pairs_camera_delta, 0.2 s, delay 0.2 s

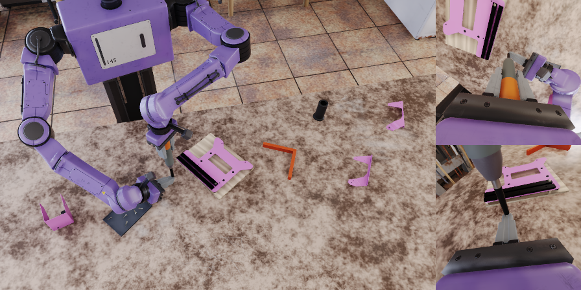R -174 129 1299, 62 -22 75, 70 58 -41, 0. L -168 18 1163, 1 58 82, -56 68 -48, 30. Base. Camera 1932, 0 -57 -82

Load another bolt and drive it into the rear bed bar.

R: position x=-1 y=+0 z=+0 rotation rx=-0.1 ry=-0.1 rz=+0.1 | L: position x=+0 y=+2 z=+0 rotation rx=-0.3 ry=-34.1 rz=-48.1 grip=-10 | base forward=+0 left=+0 turn_left=+0.0
